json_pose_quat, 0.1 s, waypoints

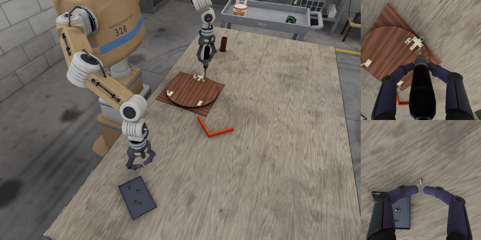R 431 -527 18, 1 1 -100, 59 81 1, 9, tips 0 -13 130, 0 12 130. L 483 140 151, 6 -2 -100, 72 70 3, 24, tips 0 20 146, 0 -20 146. Base. Camera 763 -961 824, -25 65 -71, 93 37 1
{"right": {"position": [0.431, -0.527, 0.018], "rotation": [0.002, 0.308, 0.951, 0.004], "gripper": 0.009, "thumb": [0.000, -0.013, 0.130], "index": [0.000, 0.012, 0.130]}, "left": {"position": [0.483, 0.140, 0.151], "rotation": [0.032, 0.390, 0.920, 0.002], "gripper": 0.024, "thumb": [0.000, 0.020, 0.146], "index": [0.000, -0.020, 0.146]}, "base": [0.000, 0.000, 0.000]}

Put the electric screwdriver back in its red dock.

{"right": {"position": [0.431, -0.526, 0.018], "index": [0.000, 0.013, 0.130]}, "left": {"position": [0.482, 0.139, 0.152], "rotation": [0.028, 0.358, 0.933, 0.007], "gripper": 0.009, "thumb": [0.000, -0.004, 0.135], "index": [0.000, 0.015, 0.128]}, "base": [0.000, -0.001, 0.000]}
